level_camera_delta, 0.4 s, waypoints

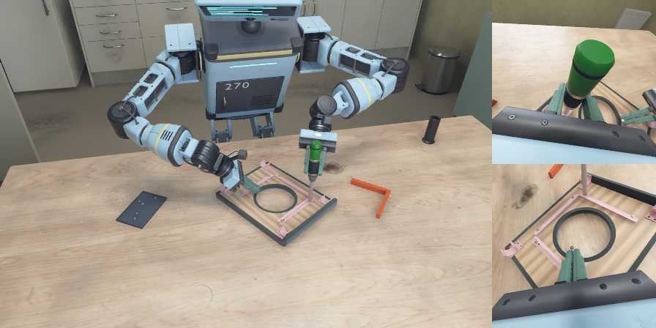R 19 829 969, 72 69 7, 9 0 -100, 2. L 193 723 924, -21 55 -81, -97 1 25, 31. Base. Camera 876, -1 60 80, 100 1 0

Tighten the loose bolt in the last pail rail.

R501512500500500500498 L500505500501500500469 B500500500
